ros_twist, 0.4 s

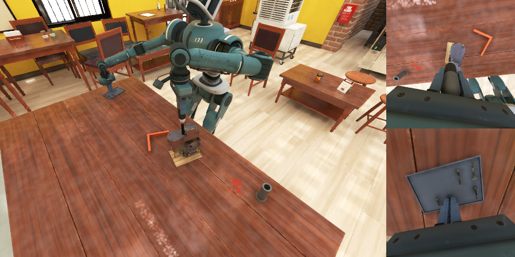R 491 -552 15, -1 0 -100, 96 27 0, 3. L 473 342 345, 1 0 -100, -34 -94 0, 30. Base. Camera 802 780 766, -48 -53 -70, -75 66 1

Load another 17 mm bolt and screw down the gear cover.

right_twist: {linear: {x: 0.000, y: 0.000, z: 0.000}, angular: {x: 0.00, y: 0.00, z: 0.00}}
right_gripper: {position: 0.000}
left_twist: {linear: {x: -0.001, y: 0.000, z: -0.018}, angular: {x: 0.00, y: 0.00, z: 0.00}}
left_gripper: {position: 0.000}
cmd_vel: {linear: {x: 0.000, y: 0.000}, angular: {z: 0.000}}
